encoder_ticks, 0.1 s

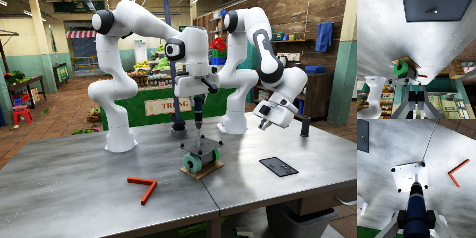R joints 10 -5 29 125 3 59 20, 458 -26 321, 0 1 -100, 31 -95 -1, 31. L joints 15 -1 -12 147 55 48 50, 489 258 186, 0 -61 -79, 100 0 1, 3. Camera 1300 -319 541, -92 23 -31, 25 97 -5
2162,1993,2381,3474,2083,2715,2272,31,2221,2031,1914,3715,2678,2592,2618,3

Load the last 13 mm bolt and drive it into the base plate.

2162,1996,2383,3485,2077,2699,2276,0,2223,2026,1917,3712,2675,2602,2631,0
